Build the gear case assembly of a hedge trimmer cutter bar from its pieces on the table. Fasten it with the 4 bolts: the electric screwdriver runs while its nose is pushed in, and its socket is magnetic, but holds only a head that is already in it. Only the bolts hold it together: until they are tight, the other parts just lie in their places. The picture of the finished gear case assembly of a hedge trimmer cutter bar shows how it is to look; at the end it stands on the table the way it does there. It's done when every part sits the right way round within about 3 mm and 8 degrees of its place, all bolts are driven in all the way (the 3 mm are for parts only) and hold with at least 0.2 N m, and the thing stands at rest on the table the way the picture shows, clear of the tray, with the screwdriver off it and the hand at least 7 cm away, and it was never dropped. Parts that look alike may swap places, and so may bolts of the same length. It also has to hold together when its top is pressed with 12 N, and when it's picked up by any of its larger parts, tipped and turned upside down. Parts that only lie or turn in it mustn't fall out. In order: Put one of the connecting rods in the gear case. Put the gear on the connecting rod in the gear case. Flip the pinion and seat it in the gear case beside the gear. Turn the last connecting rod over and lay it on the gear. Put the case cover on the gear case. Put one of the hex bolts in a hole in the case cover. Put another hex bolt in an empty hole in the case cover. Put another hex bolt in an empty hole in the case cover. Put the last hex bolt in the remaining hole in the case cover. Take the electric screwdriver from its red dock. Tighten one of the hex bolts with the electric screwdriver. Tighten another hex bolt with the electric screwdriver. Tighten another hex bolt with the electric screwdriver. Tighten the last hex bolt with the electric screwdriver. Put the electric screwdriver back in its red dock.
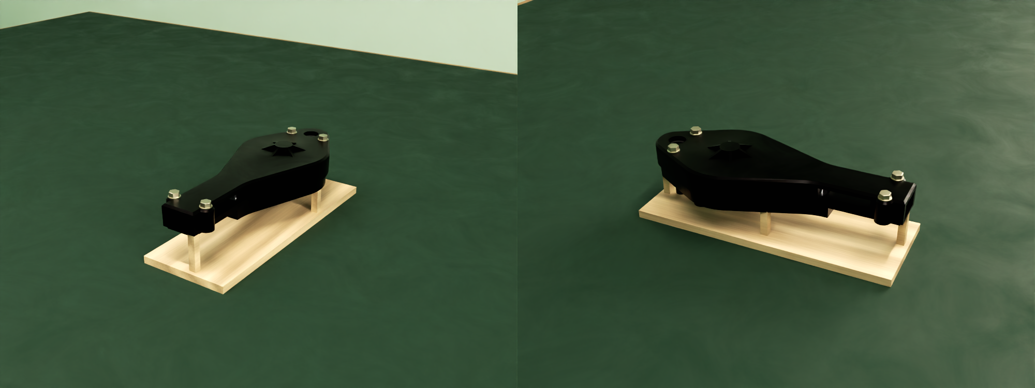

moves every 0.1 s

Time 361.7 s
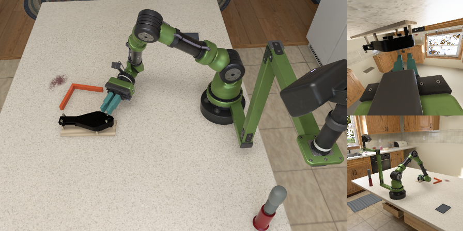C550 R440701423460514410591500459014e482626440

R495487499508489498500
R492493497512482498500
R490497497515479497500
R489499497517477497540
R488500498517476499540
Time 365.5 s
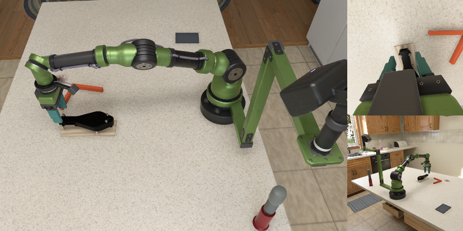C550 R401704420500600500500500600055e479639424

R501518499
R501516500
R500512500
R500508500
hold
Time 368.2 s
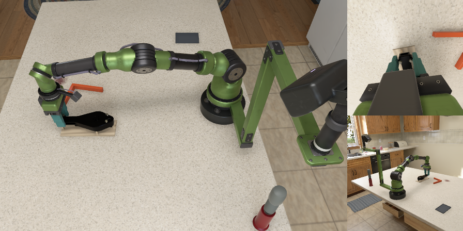C550 R402711420500600501500499600046e478642422

hold
hold
hold
hold
hold
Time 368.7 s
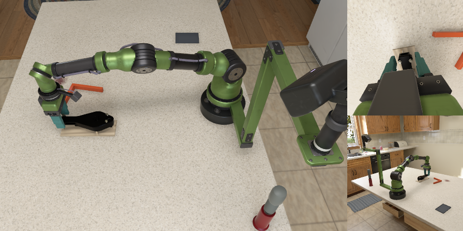C550 R402711420500600500500500600052e478642422

hold
hold
hold
hold
hold
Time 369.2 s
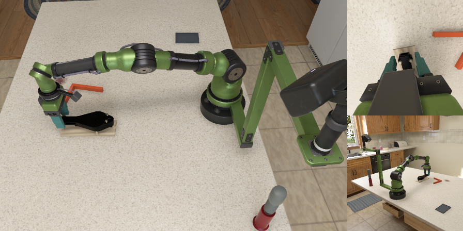C550 R402711420500600500500500600052e478642422

hold
hold
hold
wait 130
R500496501
R501491501
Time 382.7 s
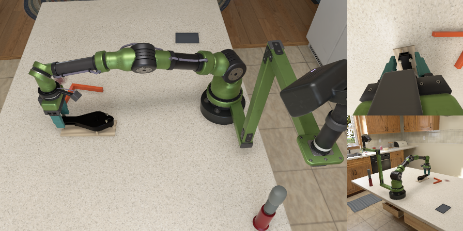C550 R402710420500600500500500600052e478641422

R501483500
R504476499500498501500
R512470494499494502500
R521467489499489503500
R527464485499486504500
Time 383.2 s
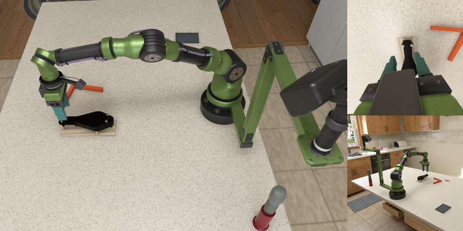C550 R408695417496600499489501599052e486629420

R530463483499485504514
R530463481499484504500
R530464480499484505500
R530464481499484505500e537470501
R530465481499483504500
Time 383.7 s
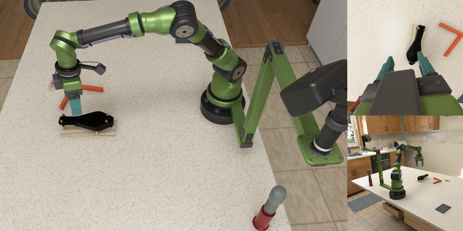C550 R425675407487599494460500591066e506608419

R532467481499482503500
R534469481498481502500
R536473479498480502500
R539476477499479502500
R540478477499478501500
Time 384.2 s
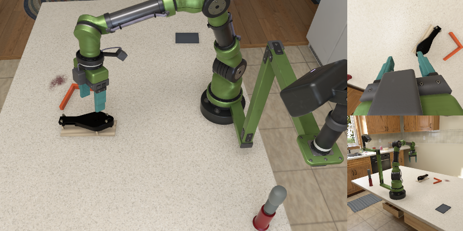C550 R444660395486598486429499570066e524596426

R540480478498478501500
R542485477498478500500
R544491476498477500500
R545496475498476500500
R546499475498476500500
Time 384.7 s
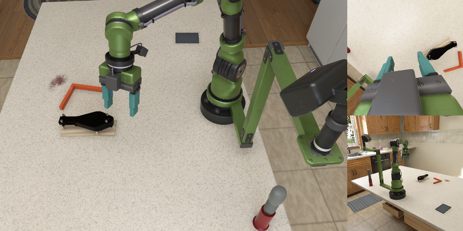C550 R468654382492597478406500533066e537592435

R546502475498476500500
R545502475498476500500
R545502475498477500500
R545502475498477500500
R546501474498476499500
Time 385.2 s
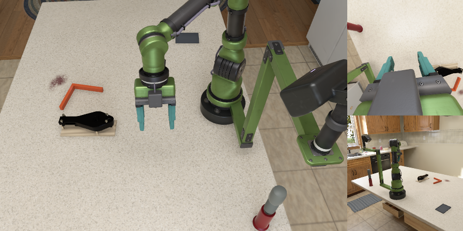C550 R490655370501596474400500493066e543591440

R546499473498476499500
R546501475499476499500
R546503476499476499500
R546504477498477499500
R546504478498477499500
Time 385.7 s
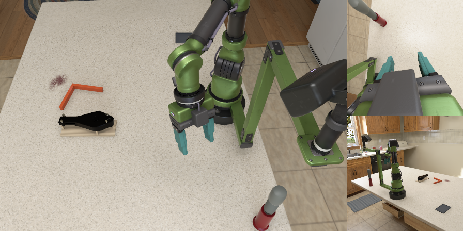C550 R518657355516596475416500447066e544591438

R546507478499477499500
R547509476499476499500e493502484
R547509476499476499500
R547508476498476498500
R549508477499476498500e487507475
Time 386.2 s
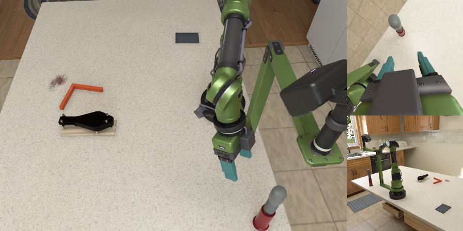C550 R543661342527595483448500415066e541592429

R547507478499478499500
R540504480499481499500e485510474
R533501484499483498500
R521500489499488499500
R514500493499492500500
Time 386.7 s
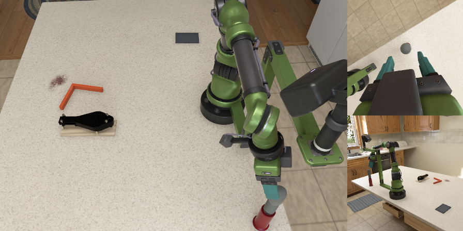C550 R560663334532594492475500403066e535597415

R507500496
R502500499500499499500
hold
R500500500
hold
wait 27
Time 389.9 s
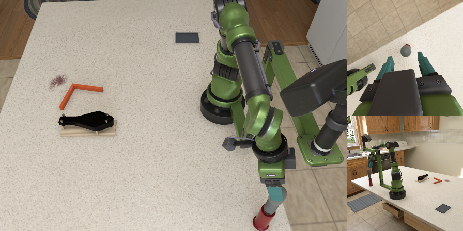C550 R562663333533594492478500402066e534598414

R501504499500500500488e496502498
R504513499
R506521499e492505493
R509525498
R508524498
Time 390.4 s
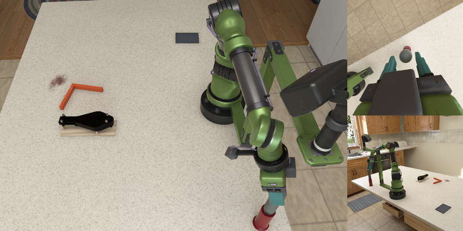C550 R565672332533594493479500402054e532600411

R507523499
R505519499
R503512499
R502506499e495503496
R502504499
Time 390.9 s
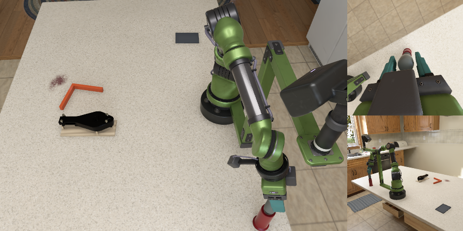C550 R567679331533594493478500402054e530602408

R502504499
R502505500
R502504500
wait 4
R500500500500500500460
R500500500500500500460
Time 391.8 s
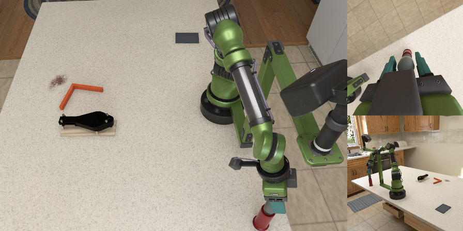C550 R568681331533594492478500402054e530603407

R500500500500500500460
hold
R500500500500500500460
R500500500500500500490
R500500500500500500490
R500500500500500500490
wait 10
R500496500
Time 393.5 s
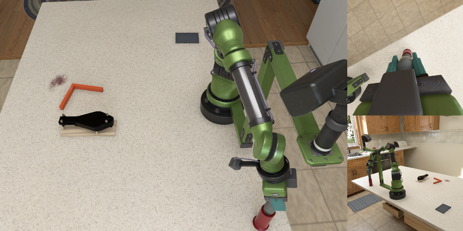C550 R568681331533594492478500402039e530603407

R500492500
R500488500
R500486501
R498482501500500498500
R496477502499500497500
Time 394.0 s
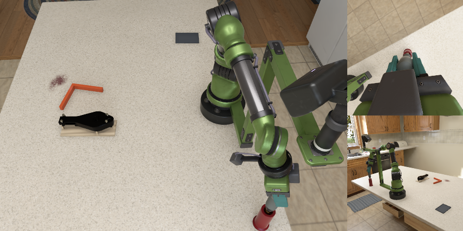C550 R568675332534594493478500402039e530601409

R494474501499500496500
R494473501499500495500
R493473500499500495500
R492475501499500496500
R493479501499500496500
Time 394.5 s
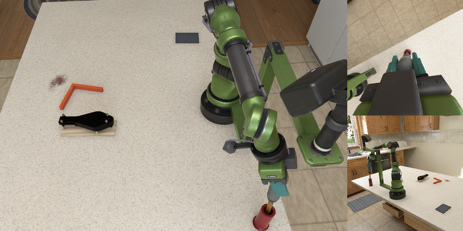C550 R564661332542590491478500402039e529599414

R494483501
R489489504500503499500
R481493509500507500500
R470494515500512501500
R461493519500514501500
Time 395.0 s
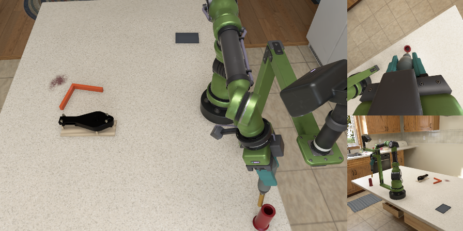C550 R556655336542589486468500405039e530596422

R455494523501516501500
R454494526501517501500
R454492527501518501500
R453491526501518501500
R453492526501517501500
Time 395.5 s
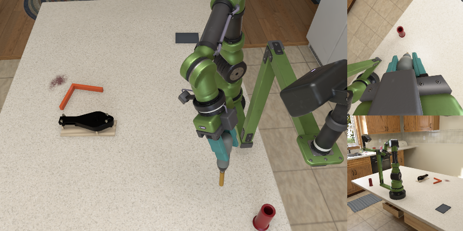C550 R531651350534590474440500420039e541591437

R454494526501517501500
R455495526501518501500
R455495526501518501500
R456497526502518501500
R458500527502518501500
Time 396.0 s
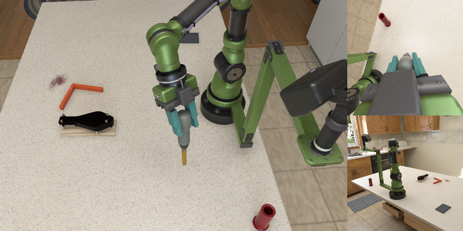C550 R506649364523591466417500444039e546591441

R457502527501518500500
R455501526501518500500
R453499525501518501500
R452497525501518501500
R452499527501517500500
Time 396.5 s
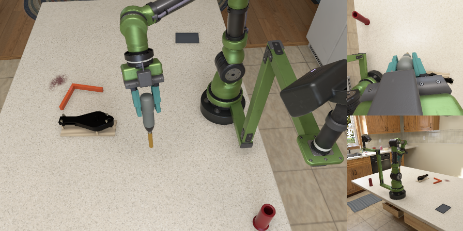C550 R482649379510592462403500476039e542591441

R452501528501517500500
R452502527501518501500
R451502527501518501500
R451503527501518500500
R452504527501518500500
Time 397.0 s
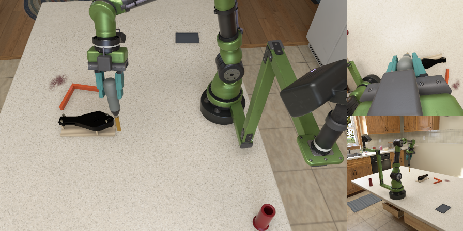C550 R455651394497593463400500509039e530593442

R453504527501518500500
R455504527501518500500
R455505527501518500500
R454506526501517500500
R455508525501517500500
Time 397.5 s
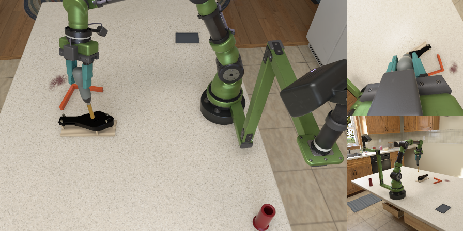C550 R430654409486594468409501541039e514598443

R458508524501517500500
R465506521501514500500
R474505516501511500500
R484506510501507501500
R493508504
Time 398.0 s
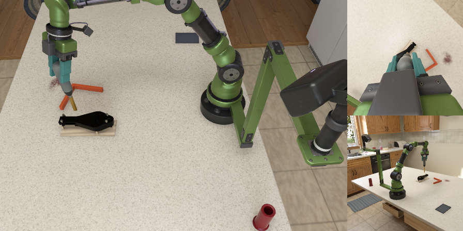C550 R414658419479594473421500561039e503605444

R497508501
R498507501
R499504500
hold
hold
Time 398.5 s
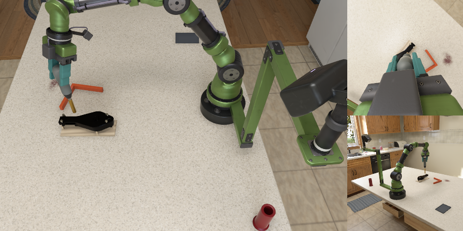C550 R412662419479594474421499561039e502605444

hold
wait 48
R494500502
R486501503
R481502504
R480502504
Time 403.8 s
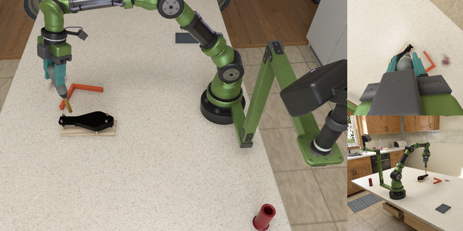C550 R407662420479594474421500561039e497610444

R482502503
R485502501
R491502500
R497502500
R499501501
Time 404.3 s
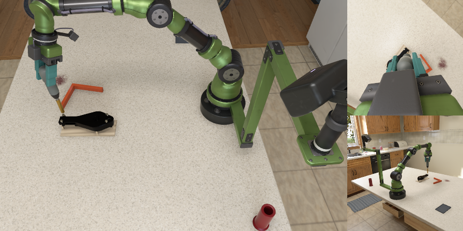C550 R401664421479594474421499561039e490616443

R500501501
R500502500
R500502500
R500501500
hold
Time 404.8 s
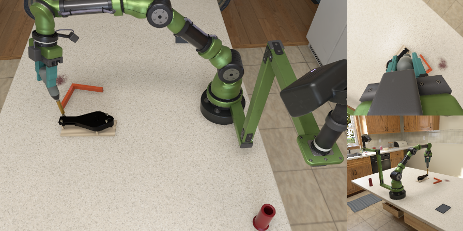C550 R401665421479594473421499561039e490616444

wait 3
R500500500
R500502500
R500504500
R500504501
R500503501
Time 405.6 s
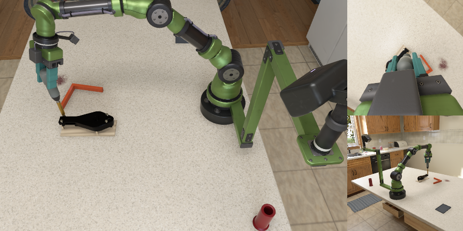C550 R401667421479594474421499561039e490616444

R500504501
R500505501
R500498500
R500498500
hold
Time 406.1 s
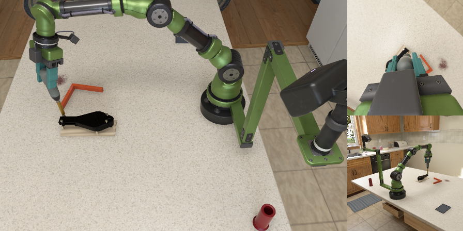C550 R401667421479594474421499561039e490616444

hold
hold
hold
R500500500
R500503500
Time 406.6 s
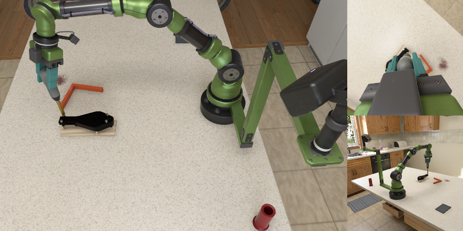C550 R401667421479594474421499561039e490616444

R500507500
R500510500
R500509501
R500508501
hold
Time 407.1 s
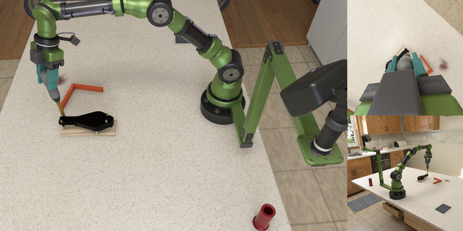C550 R401668421478594473421499561039e491615444

R500509501
R500508500
hold
R500506500
R500507500
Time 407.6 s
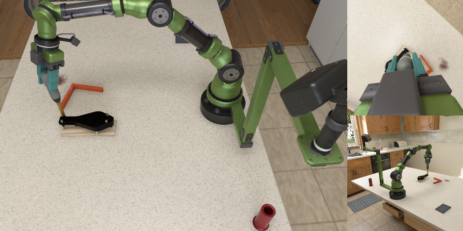C550 R401669421478594474421499561039e491615444

hold
R500507500
hold
R500508500
hold
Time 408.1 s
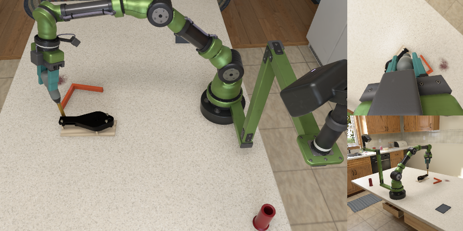C550 R401669421478594474421499561039e491615444

hold
hold
hold
hold
hold
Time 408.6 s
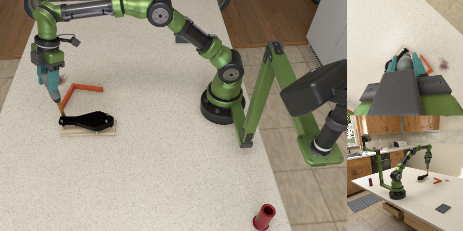C550 R401669421478594474421499561039e491615444

hold
hold
R500507500
hold
R500507500
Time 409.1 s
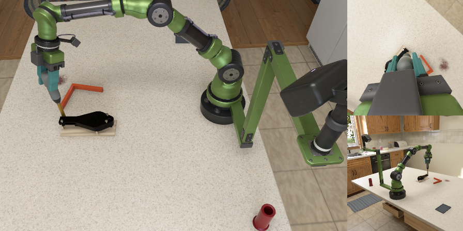C550 R401669421478594474421499561039e491615444

hold
R500507500
hold
R500507500
hold
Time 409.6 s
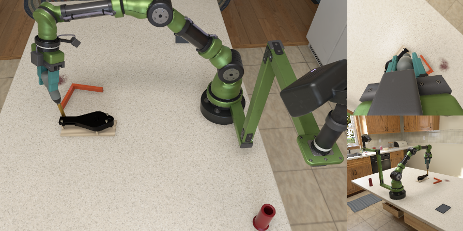C550 R401670421478594474421499561039e491615444

R500507500
hold
R500507500
hold
R500507500
